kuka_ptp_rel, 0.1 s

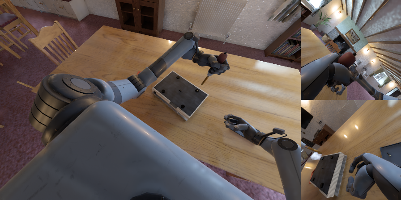R joints -5 51 -11 107 99 -54 38, 470 -203 95, -24 93 -29, 87 7 -49, 2, tips 17 33 107, 25 60 109, 6 44 75, -13 41 67. L joints 39 13 -9 75 110 -85 19, 544 -46 307, -76 -64 2, -65 76 -2, 0, tips 38 -57 105, 24 -36 71, 6 -35 70, -12 -31 65. Torso joints 675. Base. Head 35 62. Camera 103 36 651, 38 27 -88, 57 -82 0

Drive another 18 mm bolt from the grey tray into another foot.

R: PTP_REL {A1 3.78, A2 0.47, A3 -1.52, A4 -2.98, A5 -0.72, A6 -3.41, A7 -4.76}
R: GRIP(2.3)
L: PTP_REL {A1 -0.02, A2 -0.01, A3 -0.02, A4 0.07, A5 -0.02, A6 0.03, A7 0.03}
